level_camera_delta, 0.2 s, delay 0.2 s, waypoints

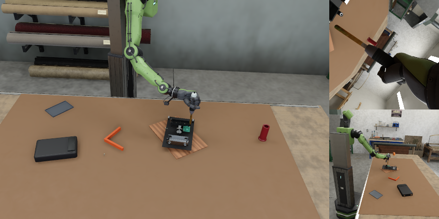R 222 960 1309, 45 5 -89, 89 3 45, 0, tips 35 64 103, 20 38 67, 6 37 67, -10 35 60. Base. Camera 1953, 3 60 80, 100 -4 0

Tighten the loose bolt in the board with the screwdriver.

R499510500500501500500t499501500i500507491m499510492r500509493 B500500500
